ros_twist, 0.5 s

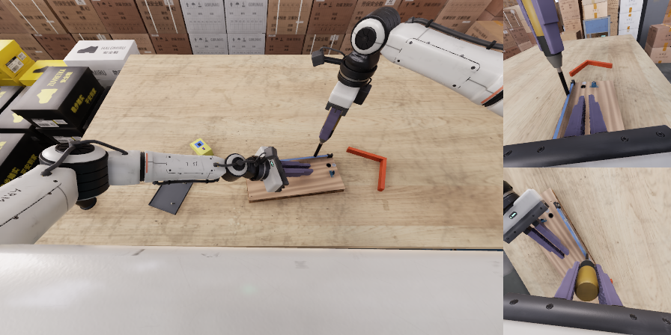R 531 -213 163, 0 0 -100, 86 -50 0, 34. L 463 -172 53, 25 -87 -43, -96 -28 0, 9. Base. Camera 138 1 597, 52 1 -86, 1 -100 0

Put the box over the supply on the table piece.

right_twist: {linear: {x: 0.002, y: -0.002, z: 0.004}, angular: {x: 0.00, y: 0.00, z: 0.00}}
right_gripper: {position: 0.024}
left_twist: {linear: {x: 0.001, y: 0.000, z: -0.031}, angular: {x: 0.00, y: 0.00, z: 0.00}}
left_gripper: {position: 0.009}
cmd_vel: {linear: {x: 0.000, y: 0.000}, angular: {z: 0.000}}
